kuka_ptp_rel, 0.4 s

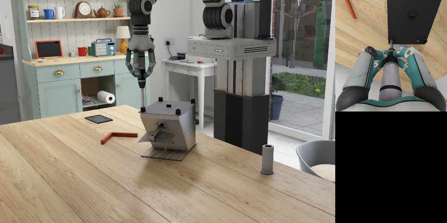R joints -17 29 102 -1 47 -54, 579 159 339, 2 0 -100, 31 95 0, 25, tips 0 -20 146, 20 -6 146, 12 17 146, -12 17 146, -19 -6 146. Torso joints 835. Base. Camera 1339 1481 571, -54 -81 -24, -83 56 -2

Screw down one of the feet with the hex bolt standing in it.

GRIP(10.3)
